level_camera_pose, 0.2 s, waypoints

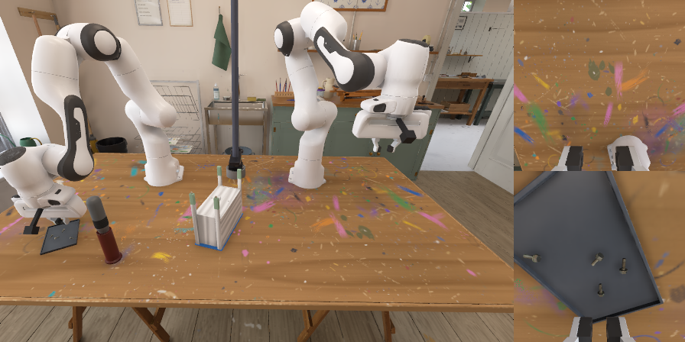R -679 548 670, 0 98 19, -100 0 -2, 12. L 387 261 674, 0 100 -1, -100 0 1, 27. Camera 591, 1 45 89, 100 -1 0
R330637417500598519400500498012 L597565419500600499400500501027

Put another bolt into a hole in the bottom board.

R330640418500598519400500499012
